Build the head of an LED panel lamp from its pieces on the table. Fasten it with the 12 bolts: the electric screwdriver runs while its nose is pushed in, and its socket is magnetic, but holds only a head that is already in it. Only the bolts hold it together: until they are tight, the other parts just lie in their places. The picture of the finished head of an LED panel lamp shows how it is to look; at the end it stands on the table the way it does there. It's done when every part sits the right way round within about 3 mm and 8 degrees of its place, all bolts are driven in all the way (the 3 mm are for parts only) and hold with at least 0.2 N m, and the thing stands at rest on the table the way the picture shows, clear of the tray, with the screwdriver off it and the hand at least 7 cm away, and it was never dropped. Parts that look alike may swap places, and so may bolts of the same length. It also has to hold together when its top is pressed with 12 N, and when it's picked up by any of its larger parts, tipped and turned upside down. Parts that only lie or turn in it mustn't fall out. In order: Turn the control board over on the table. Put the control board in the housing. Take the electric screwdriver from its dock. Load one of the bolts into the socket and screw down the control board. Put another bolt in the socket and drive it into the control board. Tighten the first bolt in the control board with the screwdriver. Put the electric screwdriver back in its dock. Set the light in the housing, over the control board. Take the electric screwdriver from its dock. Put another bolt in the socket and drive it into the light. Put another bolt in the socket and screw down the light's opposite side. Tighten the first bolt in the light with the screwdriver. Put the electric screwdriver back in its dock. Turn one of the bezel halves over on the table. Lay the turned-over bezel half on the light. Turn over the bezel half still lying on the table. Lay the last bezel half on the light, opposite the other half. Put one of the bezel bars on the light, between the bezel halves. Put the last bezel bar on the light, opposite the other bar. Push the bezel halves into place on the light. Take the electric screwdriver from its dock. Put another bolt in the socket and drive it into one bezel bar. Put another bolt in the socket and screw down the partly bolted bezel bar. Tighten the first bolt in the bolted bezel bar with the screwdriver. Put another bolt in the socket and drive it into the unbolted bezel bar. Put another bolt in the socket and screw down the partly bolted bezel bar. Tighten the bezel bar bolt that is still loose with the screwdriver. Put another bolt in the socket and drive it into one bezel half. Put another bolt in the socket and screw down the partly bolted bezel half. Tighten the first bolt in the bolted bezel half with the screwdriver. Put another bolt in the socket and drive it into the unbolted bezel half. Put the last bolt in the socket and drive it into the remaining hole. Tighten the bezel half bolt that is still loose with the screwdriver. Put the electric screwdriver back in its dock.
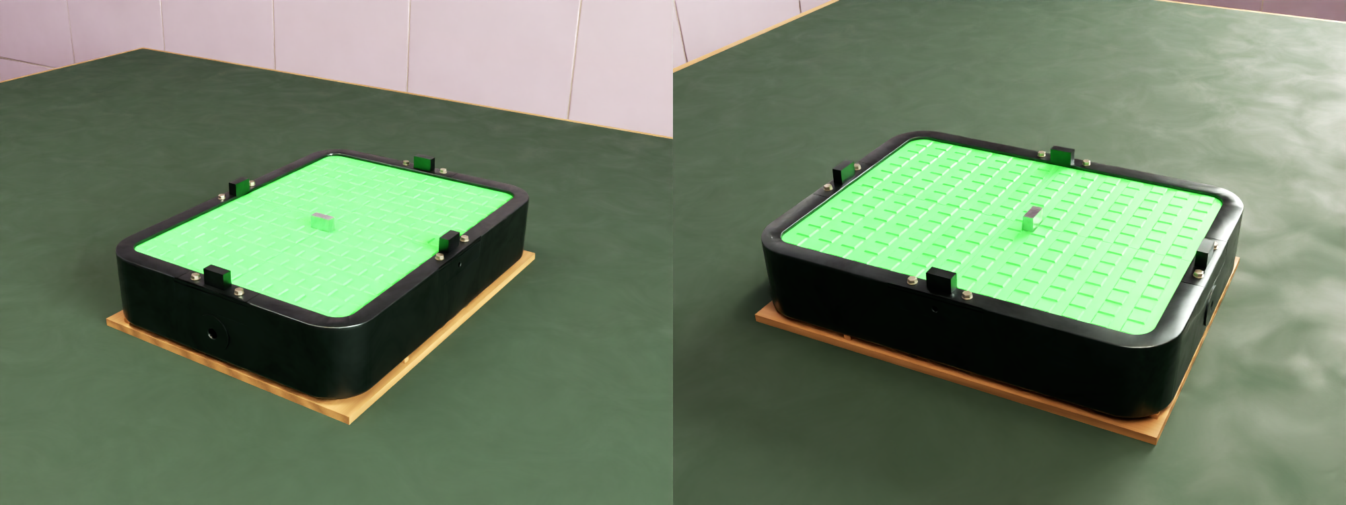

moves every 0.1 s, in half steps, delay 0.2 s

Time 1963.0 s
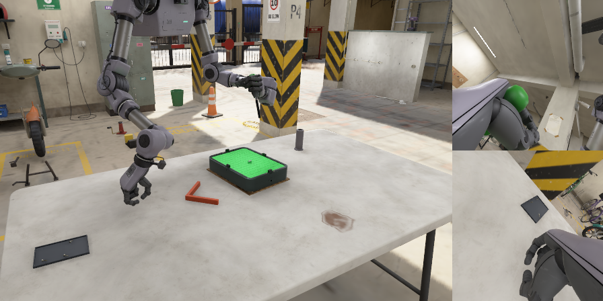C522 R417646498512597523415522453001t515535608i522558610m505544574r489540566l473538560e387557558 L507558604410484460459562567000t515478623i519472614m505457576r489461574l474464572e475562679

R447512532488532514500 L493476504489506493500
R446512534486530515500 L490478506489506495500
R448510537484528515500 L493476504489506495500i499515487
R454510536484526515500 L493476504489506495500
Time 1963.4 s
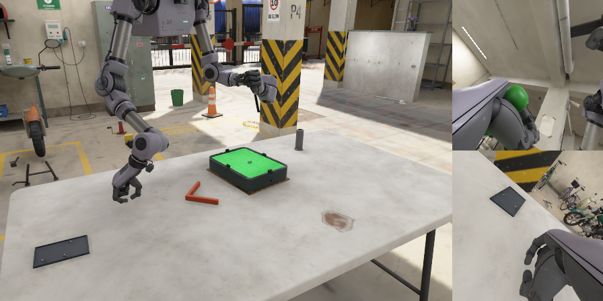C522 R405649505506599512404509473001t515535608i522558610m505544574r489540566l473538560e383558563 L505553605408484465464568563000t515478623i519472614m505457576r489461574l474464572e476562678

R464506528487520511500 L493480504491504496500
R474504522490514508500 L495484503495504497500i499515487
R482502514493508504500 L497492503497502497500
R493502504497504503500
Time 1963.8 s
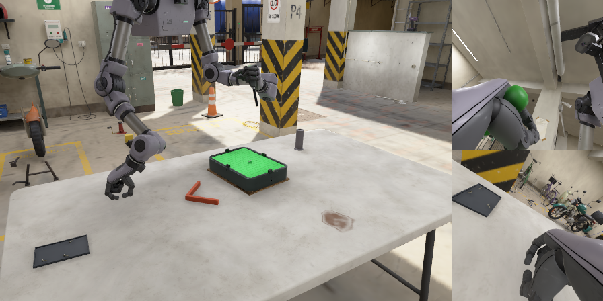C522 R397650511498600501401499487001t515535608i522558610m505544574r489540566l473538560e380559568 L504549606406484469468573560000t515478623i519472615m505457576r489461574l474464572e476562677

R500500500 L500498500
hold
hold
hold
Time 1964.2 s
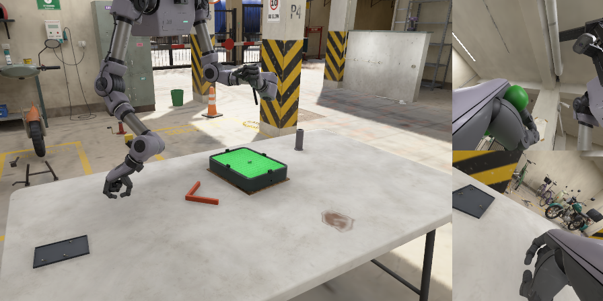C522 R396650512497600500401497489001t515535608i522558610m505544574r489540566l473538560e380559568 L503549607406484470468574559000t515478623i519472615m505457576r489461574l474464572e476562677

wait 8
B503496497
B510487491
B519475484
B526465477
B531458472
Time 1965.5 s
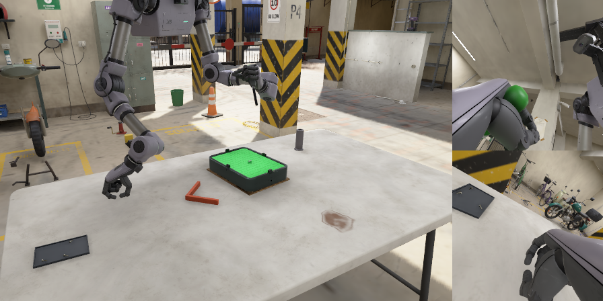C522 R394651509497600500400497491001t515535608i522558610m505544574r489540566l473538560e380559563 L504549602406484471469574560000t515478623i519472614m505457576r489461574l474464572e478562670

B535452467
B537449466
B537449466
B535452468
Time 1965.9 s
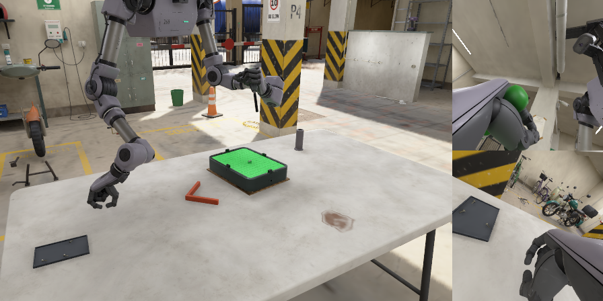C522 R386650488497600500400497500001t515535608i522558610m505544574r489540566l473538560e376559543 L503549571404483479474574562000t515478623i519472614m505457576r489461574l474464572e484562640

B530458472
B525466477
B519475483
B511486490
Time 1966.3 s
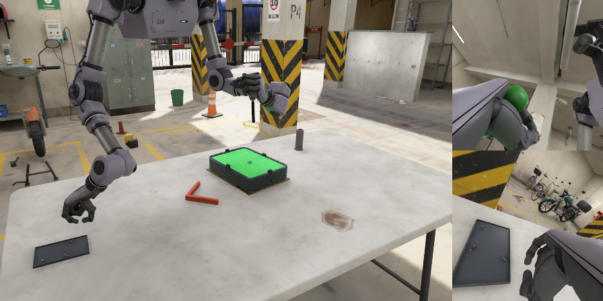C522 R376650467497600501400497509001t515535608i522558610m505544574r489540566l473538560e371559525 L500549540402483489480574564000t515478623i519472614m505457576r489461574l474464572e487562612

hold
L501500504500500498500
hold
hold
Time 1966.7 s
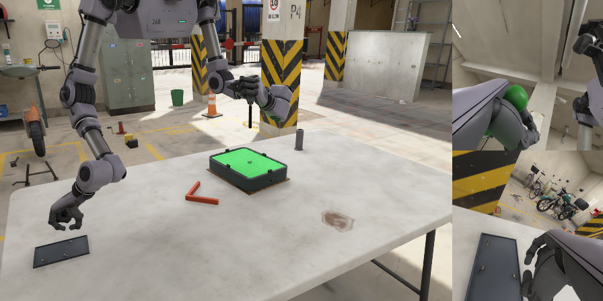C522 R373650462497600501401497511001t515535608i522558610m505544574r489540566l473538560e370559521 L499549531402483491482574565000t515478623i519472614m505457576r489461574l474464572e487562606

hold
hold
hold
hold
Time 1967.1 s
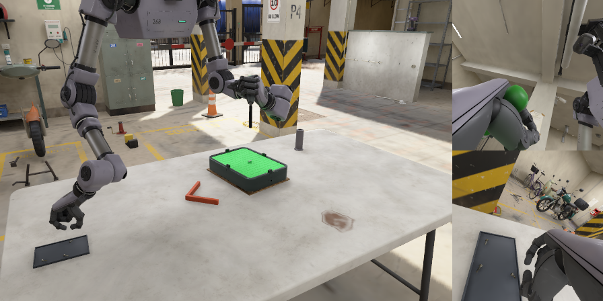C522 R373650463497600501401497511001t515535608i522558610m505544574r489540566l473538560e370559521 L499549532402484491482574565000t515478623i519472614m505457576r489461574l474464572e487562607

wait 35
R500502500
R500508500
R502518499
R502532499
R502540500 Li499515487
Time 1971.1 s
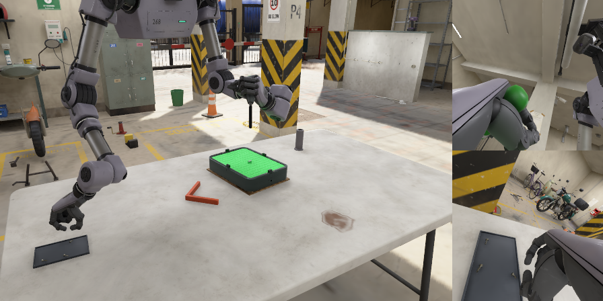C522 R373652462497600501401497511001t515535608i522558610m505544574r489540566l473538560e372559521 L499549532402484491482574565000t515478623i519472614m505457576r489461574l474464572e487562606

R501526502
hold
Li499515487
hold
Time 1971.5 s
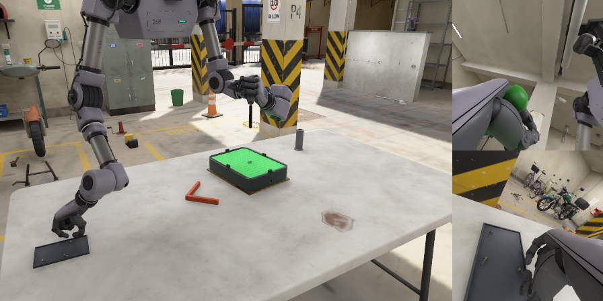C522 R373658463497600501401497511001t515535608i522558610m505544574r489540566l473538560e377560520 L499549532402484491482574565000t515478623i519472615m505457576r489461574l474464572e487562606

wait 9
R500504498
R499508498
R498512500
R500514500
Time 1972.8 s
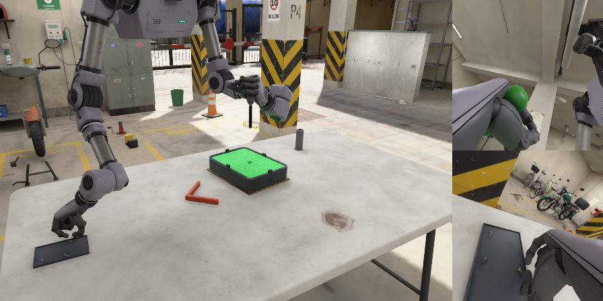C522 R373658462497600501401497511001t515535608i522558610m505544574r489540566l473538560e377561519 L499549532402484491482574565000t515478623i519472614m505457576r489461574l474464572e487562606

R500514500
R500510498
hold
R500502500
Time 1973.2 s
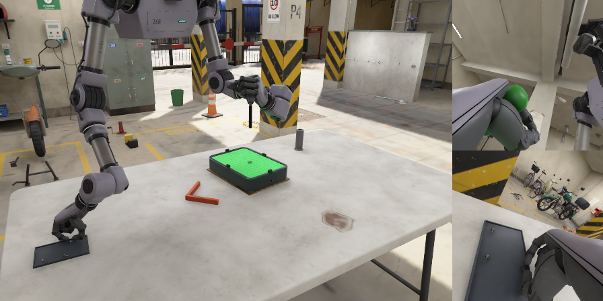C522 R373661462497600501401497511001t515535608i522558610m505544574r489540566l473538560e380561518 L499549532402484491482574565000t515478623i519472614m505457576r489461574l474464572e487562606

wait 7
R500502500
hold
Ri500501500
hold
R500502500
hold
hold
hold
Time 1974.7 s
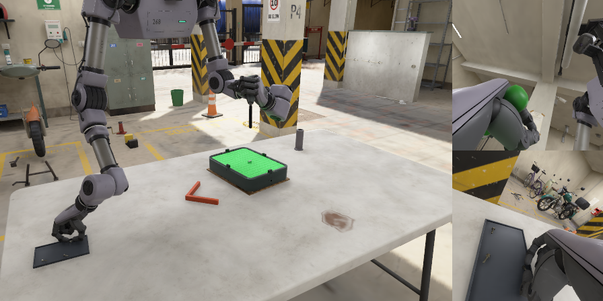C522 R373662462497600501401497511001t515535608i522558610m505544574r489540566l473538560e380561518 L499549532402484491482574565000t515478623i519472614m505457576r489461574l474464572e487562606

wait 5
Ri500502501
hold
hold
Ri500501502
hold
hold
Ri500501501
Rt500501500i500499500
Rt501503499i500497498m500500498r500500498l500500499
Rm500500497r500500497l500500497
R502502500i500498499m500500497r500500497
R502502499t500501500m500500497r500500497l500500498
R503502497m500500497r500501498l500501498
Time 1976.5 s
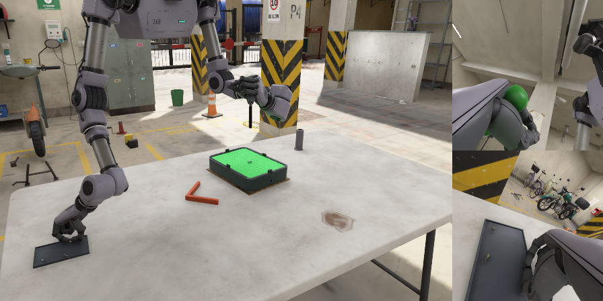C522 R373662462497600501401497511000t516537607i522555608m505544572r489540564l473538557e380561518 L499549532402484491482574565000t515478623i519472614m505457576r489461574l474464572e487562606

R503502497i500499500r500501498
Rt499499501i500502502m500500505r500500504l500500503
Rl500499504
R500502500t500499501m500500504
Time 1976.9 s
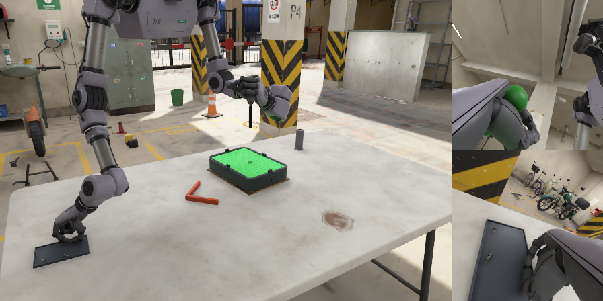C522 R373662462497600501401497511000t516538608i522555609m505544570r489541562l473538556e381561517 L499549532402484491482574565000t515478623i519472614m505457576r489461574l474464572e487562606

Ri500502501
hold
Ri500502501
Rt500498501
hold
Rt500496501i500504501
Rt500495502i500505502
